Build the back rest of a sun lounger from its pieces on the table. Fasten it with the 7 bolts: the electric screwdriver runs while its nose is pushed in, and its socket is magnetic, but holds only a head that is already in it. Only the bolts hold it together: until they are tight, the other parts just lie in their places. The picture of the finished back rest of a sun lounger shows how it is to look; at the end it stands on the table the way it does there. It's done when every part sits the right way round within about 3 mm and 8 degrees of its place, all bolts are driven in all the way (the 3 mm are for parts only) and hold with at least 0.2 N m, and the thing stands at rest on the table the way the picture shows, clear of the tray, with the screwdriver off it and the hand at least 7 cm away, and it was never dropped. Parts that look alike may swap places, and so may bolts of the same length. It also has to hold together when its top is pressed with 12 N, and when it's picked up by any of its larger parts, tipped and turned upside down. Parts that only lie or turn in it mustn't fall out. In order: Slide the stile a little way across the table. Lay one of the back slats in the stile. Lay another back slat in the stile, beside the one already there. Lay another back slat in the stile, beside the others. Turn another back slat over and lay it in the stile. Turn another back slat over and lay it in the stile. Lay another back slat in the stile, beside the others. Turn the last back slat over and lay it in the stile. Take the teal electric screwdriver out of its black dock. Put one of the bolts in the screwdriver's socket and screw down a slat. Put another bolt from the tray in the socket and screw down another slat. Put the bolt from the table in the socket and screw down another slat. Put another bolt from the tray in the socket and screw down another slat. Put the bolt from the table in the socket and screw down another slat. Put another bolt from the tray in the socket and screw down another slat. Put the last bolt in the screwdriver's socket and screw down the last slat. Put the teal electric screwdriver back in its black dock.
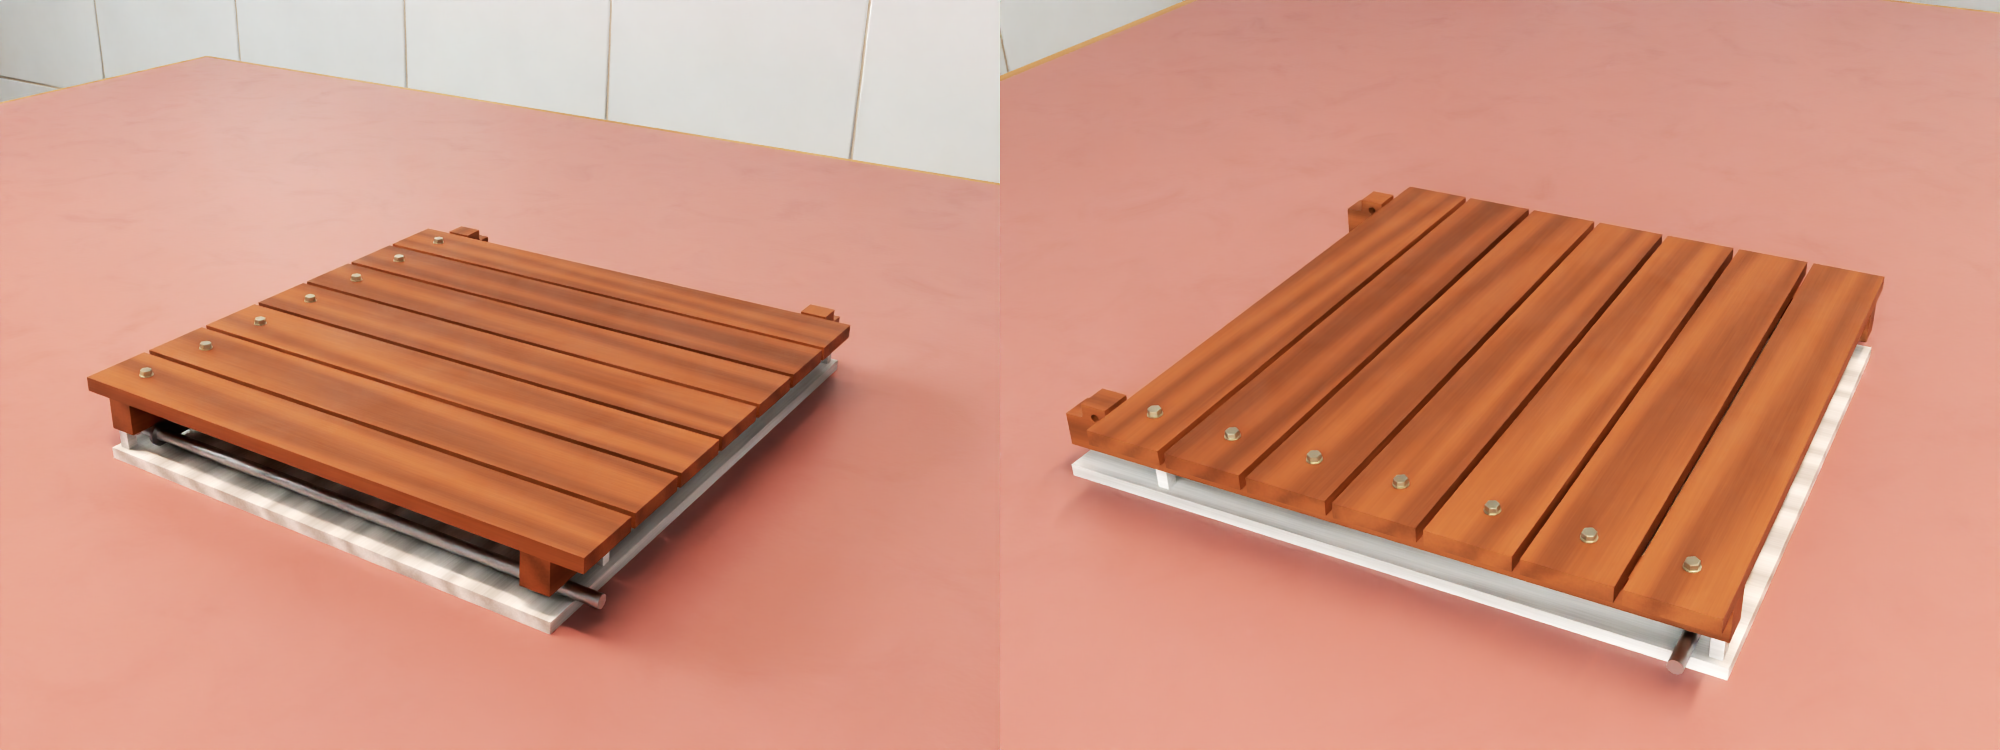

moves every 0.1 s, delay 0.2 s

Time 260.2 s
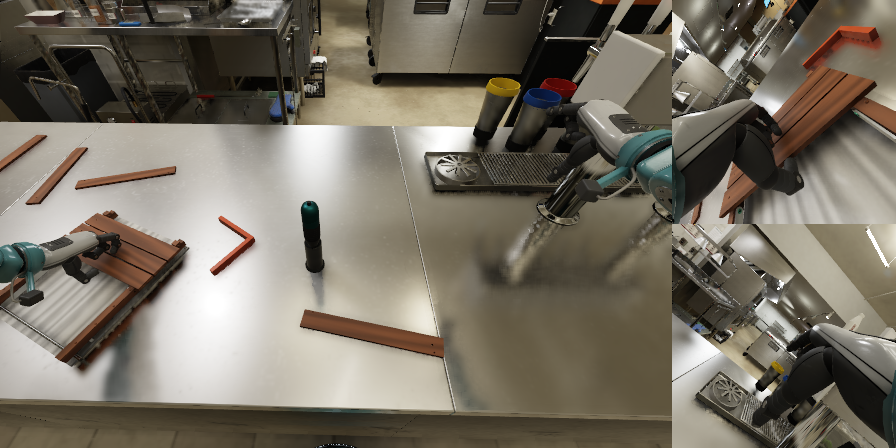C548 R596570359500577564500436577072t515488623i515605624m506544575e627572248 L366641344500598520461519410027t516482607i516424607m506456568e391591254 E500548

L501500502m500500501
Lt499503500i500498500m500500503
L500500500m500500504
L500500498m500500504
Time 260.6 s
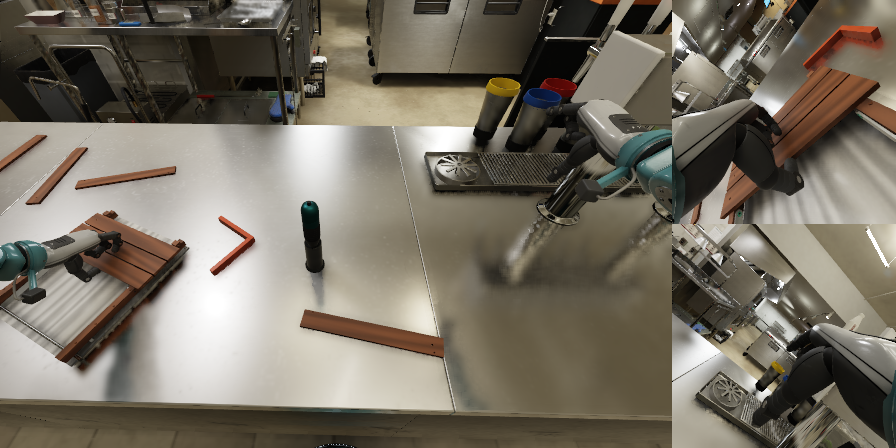C548 R596570359500577564500436577072t515488623i515605624m506544575e627572248 L367641345500598520461518410027t516482607i516424607m506456568e391591255 E500548

L498500496t500501500m500500503
L498500496t501500500m500500502
L498499498
L499497499
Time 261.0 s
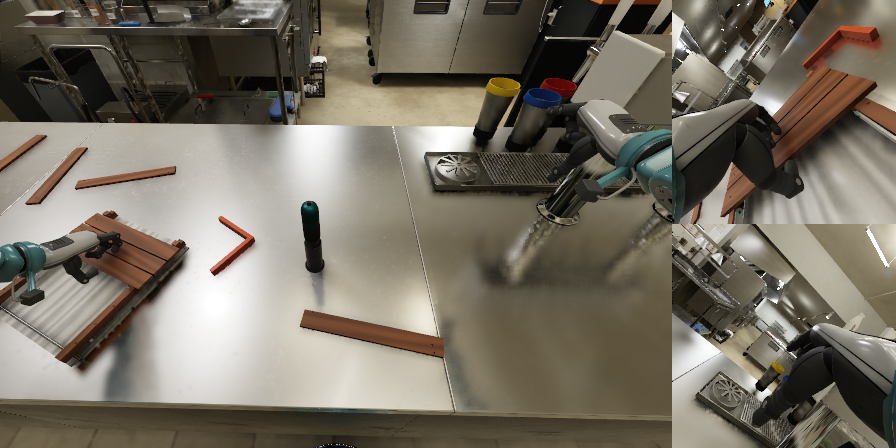C548 R596570359500577564500436577072t515488623i515605624m506544575e627572248 L366641344500598520461518410030t515485607i516422607m506457573e391591254 E500548

L500494500
L501489500
L500481500
L500478500
